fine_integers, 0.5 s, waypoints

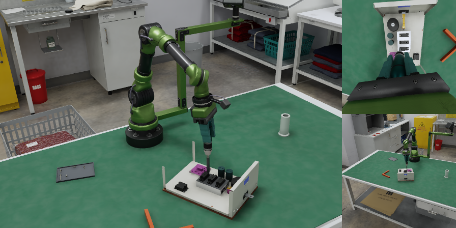R 433 66 210, 13 10 -99, 58 -82 -1, 30. Camera 1417 -569 905, -79 40 -46, 47 88 -4
43313,6610,20980,-29355,-9279,-2353,3018

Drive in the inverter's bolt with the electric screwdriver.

43093,6762,20889,-29332,-9280,-2293,36
